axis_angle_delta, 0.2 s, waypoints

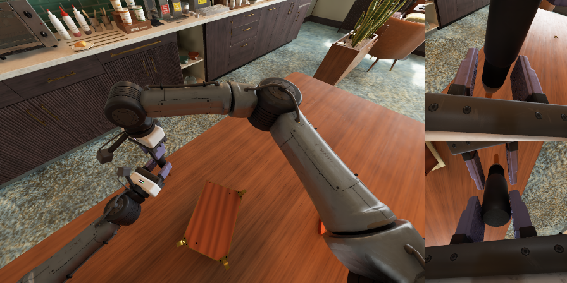R 520 19 270, 0 1 -100, 82 57 1, 34. L 520 20 183, 58 -82 0, -82 -58 0, 44. Base. Head -27 54. Camera 225 -33 643, 52 -27 -81, -45 -89 0

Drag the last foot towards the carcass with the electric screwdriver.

right position: 0.0 0.0 0.1; gripper: 0.0
left position: 0.2 -0.2 0.0
base: 0.0 0.0 0.0
head: -0.1 0.0
